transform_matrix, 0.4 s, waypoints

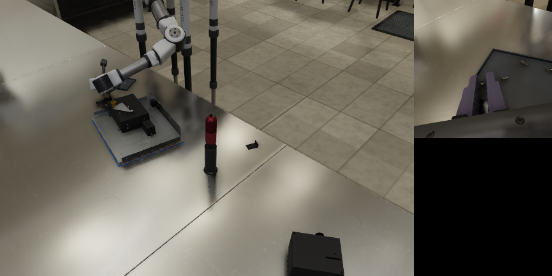R 582 29 17, -56 -69 -46, -78 63 0, 12. Base. Camera 1483 1201 856, -64 -43 -64, -56 83 0
matrix: -0.292 -0.779 -0.555 0.582 -0.357 0.627 -0.692 0.029 0.887 -0.004 -0.461 0.017; gripper: 0.012
base: 0.000 0.000 0.000

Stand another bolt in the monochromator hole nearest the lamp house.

gripper: 0.000
